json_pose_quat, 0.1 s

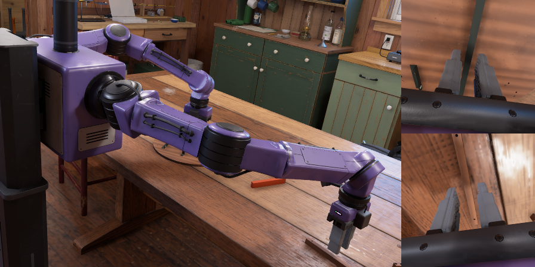R 383 -716 52, 0 0 -100, 99 -13 0, 29. L 546 -43 47, 0 0 -100, 36 -93 0, 22. Base. Camera -474 -987 639, 69 62 -38, 70 -71 12
{"right": {"position": [0.383, -0.716, 0.052], "rotation": [0.001, -0.753, -0.659, 0.002], "gripper": 0.029}, "left": {"position": [0.546, -0.043, 0.047], "rotation": [0.001, 0.983, 0.182, -0.002], "gripper": 0.022}, "base": [0.000, 0.000, 0.000]}

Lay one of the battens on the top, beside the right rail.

{"right": {"position": [0.382, -0.716, 0.025], "rotation": [0.000, -0.753, -0.658, 0.002]}, "left": {"position": [0.547, -0.043, 0.075], "rotation": [0.001, 0.983, 0.183, -0.003]}}
